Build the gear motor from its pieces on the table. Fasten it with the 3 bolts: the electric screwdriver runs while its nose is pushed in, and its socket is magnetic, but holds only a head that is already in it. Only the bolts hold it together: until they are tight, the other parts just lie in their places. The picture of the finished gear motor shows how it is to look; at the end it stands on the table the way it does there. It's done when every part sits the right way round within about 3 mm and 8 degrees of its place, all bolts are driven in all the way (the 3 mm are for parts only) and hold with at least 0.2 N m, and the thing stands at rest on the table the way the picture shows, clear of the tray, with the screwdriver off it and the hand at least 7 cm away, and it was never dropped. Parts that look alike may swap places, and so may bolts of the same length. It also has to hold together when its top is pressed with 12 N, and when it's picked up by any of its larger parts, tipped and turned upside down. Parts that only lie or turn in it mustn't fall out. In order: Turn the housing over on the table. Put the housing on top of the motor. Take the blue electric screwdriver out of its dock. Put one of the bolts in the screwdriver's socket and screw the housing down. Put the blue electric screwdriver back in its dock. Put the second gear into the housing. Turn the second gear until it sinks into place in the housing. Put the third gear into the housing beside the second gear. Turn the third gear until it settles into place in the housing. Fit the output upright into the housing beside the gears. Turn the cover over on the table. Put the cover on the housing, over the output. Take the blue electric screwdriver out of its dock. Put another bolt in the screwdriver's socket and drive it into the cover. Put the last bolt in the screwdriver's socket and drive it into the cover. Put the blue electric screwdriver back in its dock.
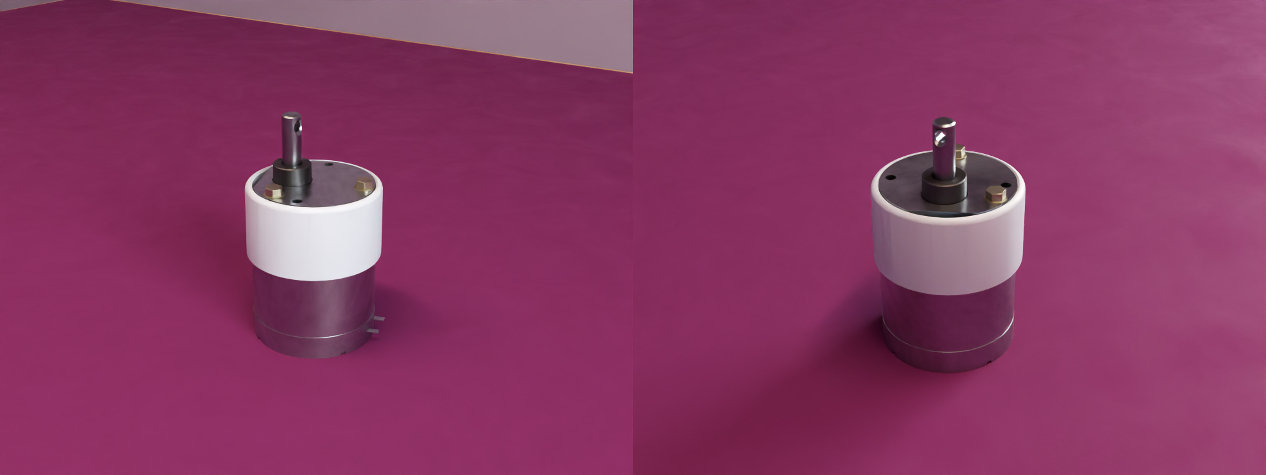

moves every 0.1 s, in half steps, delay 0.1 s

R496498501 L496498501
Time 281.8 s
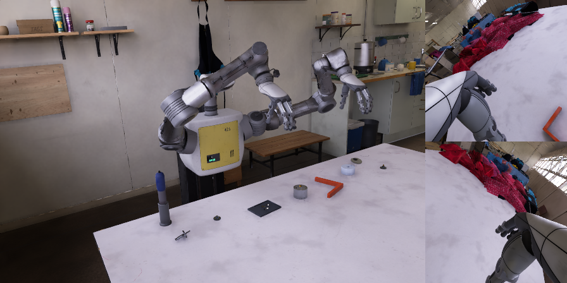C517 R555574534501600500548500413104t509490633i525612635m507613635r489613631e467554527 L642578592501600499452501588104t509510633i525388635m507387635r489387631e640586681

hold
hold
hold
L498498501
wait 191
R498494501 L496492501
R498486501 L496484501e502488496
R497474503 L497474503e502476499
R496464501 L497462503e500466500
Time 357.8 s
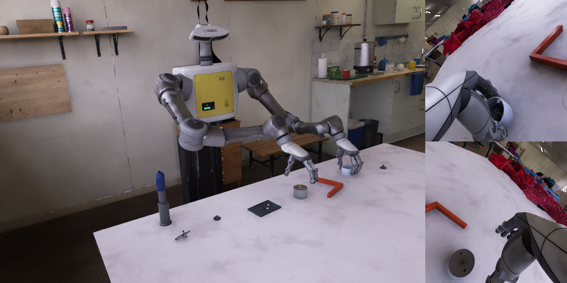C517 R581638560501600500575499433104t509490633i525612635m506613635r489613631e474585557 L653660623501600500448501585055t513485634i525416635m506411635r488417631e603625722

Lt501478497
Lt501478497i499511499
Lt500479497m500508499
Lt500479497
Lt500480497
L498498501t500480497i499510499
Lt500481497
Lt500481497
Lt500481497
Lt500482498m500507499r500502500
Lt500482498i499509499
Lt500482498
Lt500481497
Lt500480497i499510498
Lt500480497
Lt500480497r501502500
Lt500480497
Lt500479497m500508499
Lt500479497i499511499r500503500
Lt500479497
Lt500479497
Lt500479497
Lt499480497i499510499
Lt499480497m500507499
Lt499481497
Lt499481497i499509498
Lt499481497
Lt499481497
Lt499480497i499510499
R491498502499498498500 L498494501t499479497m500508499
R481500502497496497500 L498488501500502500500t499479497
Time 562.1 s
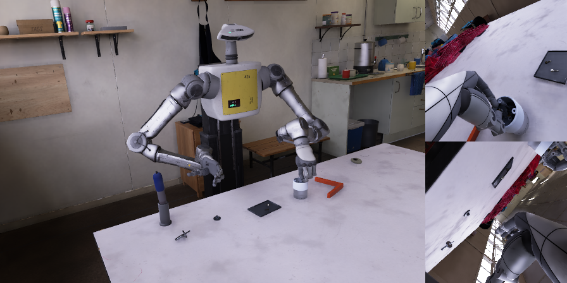C517 R481635560453503412588511454104t509490633i525609636m506612635r489613632e402616641 L586647570501600499487501599000t518461622i519438623m507453579r489457571e629623667

Lt500494498i501505498m500500496r500500497
Lt500498500i500502500m500500497r500500497
Lt500498500m500500497r500500497
Lt500498500m500500497r500499497
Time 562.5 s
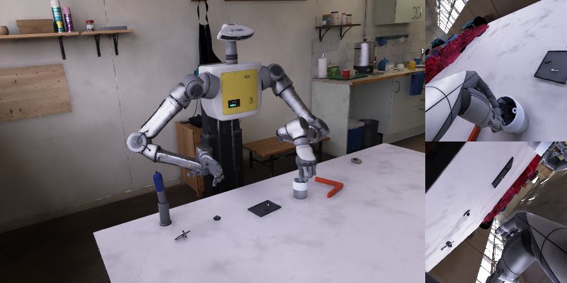C517 R481635560453503412588511454104t509490633i525609636m506612635r489613632e402616641 L586647570501600499487501599000t519457621i520442622m507453575r489456567e629623668

Li500502500m500499498
Lr500499499
Lt500497499
Lt500497499i500502499
Lt500497499
Lt500497499
Lt500497499
Lt500497499
Lt500497499
L500498503t500497499
L501496502t500497499
L501494502t500497499
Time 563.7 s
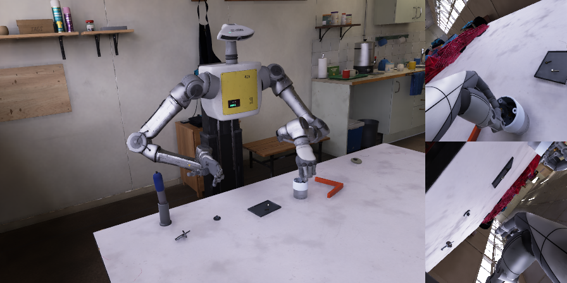C517 R481635560453503412588511454104t509490633i525609636m506612635r489613632e402616641 L586647570501600499487501599000t519457621i520442622m507452572r489455564e629622667

L501494502t500497499
L501494502t500496499i501503499
L501492502t500495499i501504499m500500499r500499499
L501492502t500494498i501505498m500500498r500499498
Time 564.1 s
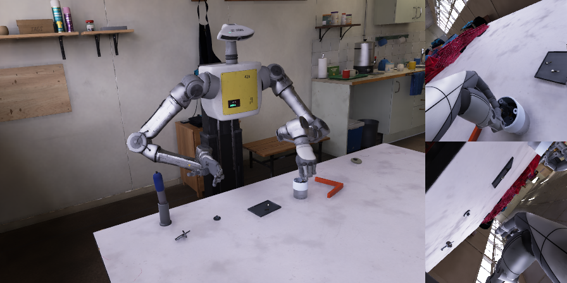C517 R481635560453503412588511454104t509490633i525609636m506612635r489613632e402616641 L586646570501600499487501599000t519456621i520442622m507452572r489455564e629622667

L500492503t500494498i500505498m500499497r500499497
Lt500494498
L501498502t500494498i501505498m500499498r500499498
L501500502t500494498
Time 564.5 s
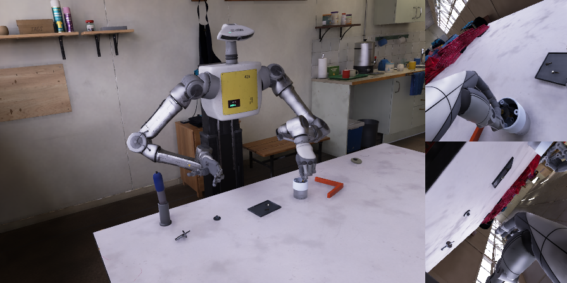C517 R481635560453503412588511454104t509490633i525609636m506612635r489613632e402616641 L586645570501600499487501599000t519455621i520443622m507452569r489454562e629622667

Lt500494498i501506498m500500499
Lt500494498i501506497
Lt500494498
Lt500493498i501506497
Lt500494497
Lt500497498i500503498m500500502r500501502
Lt499503500i499497500m500501504r500503507
Lt499506501i499494501m499502510r500502507
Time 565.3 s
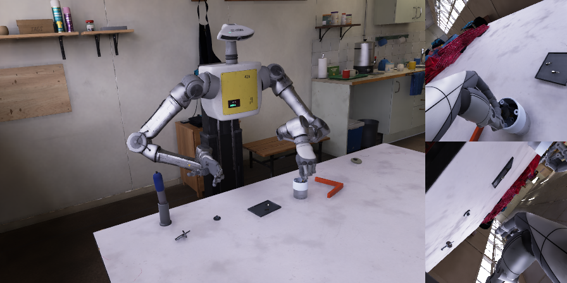C517 R481635560453503412588511454104t509490633i525609636m506612635r489613632e402616641 L586646570501600499487501599000t519455622i520443623m507452569r489454562e629622667

Lt499506501i499494501m500501506r500501506
Lr500501505
Lm500500502r500501504
Lm500501504
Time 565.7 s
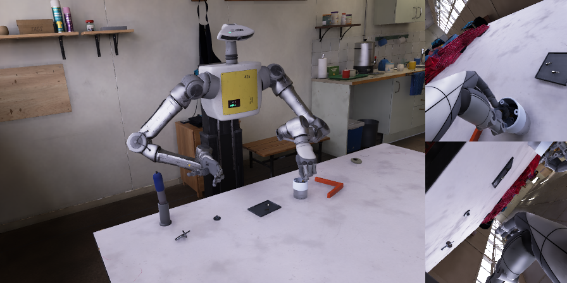C517 R481635560453503412588511454104t509490633i525609636m506612635r489613632e402616641 L586646570501600499487501599000t518461622i519437624m507453576r489457570e629622667

hold
L501494502m500500502
L503488503m500499501
L508480504
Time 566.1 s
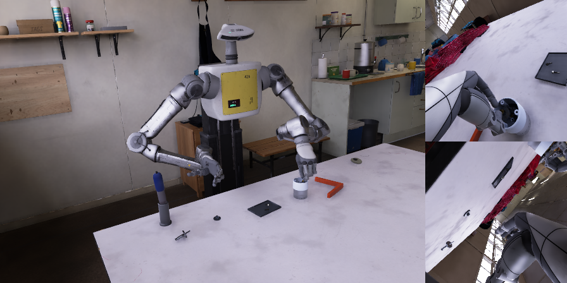C517 R481635560453503412588511454104t509490633i525609636m506612635r489613632e402616641 L586645570501600499487501599000t518461623i519437624m507454579r489457571e629622667

L517478505
L521480504
L519486505
hold
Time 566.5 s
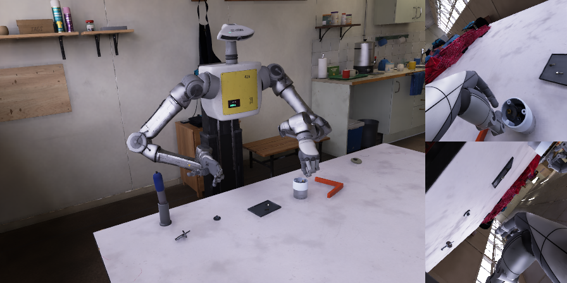C517 R481635560453503412588511454104t509490633i525609636m506612635r489613632e402616641 L589641571501600499487501599000t518461623i519437624m507453580r489457571e631620667

L503496503
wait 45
L500500503
L497502503
L491506502
